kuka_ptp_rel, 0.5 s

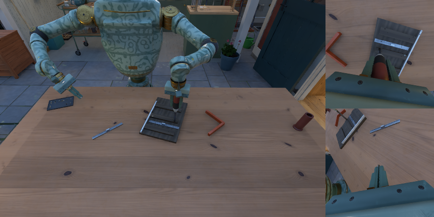R joints 34 75 -48 112 -90 56 -43, 418 -271 107, 18 64 -74, 74 -59 -33, 2. L joints 76 45 -69 91 113 -116 -114, 529 270 152, 0 0 -100, -27 -96 0, 32. Torso joints 307. Base. Camera 1119 200 690, -72 0 -69, -1 100 1

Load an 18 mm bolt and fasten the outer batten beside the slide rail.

R: PTP_REL {A1 -5.80, A2 -14.06, A3 3.61, A4 -1.00, A5 14.96, A6 -12.12, A7 -24.34}
R: GRIP(0.0)
L: PTP_REL {A1 -0.44, A2 -0.17, A3 0.04, A4 -0.36, A5 -0.46, A6 0.35, A7 -0.41}
L: GRIP(21.6)
SET_torso({t1 2.7})
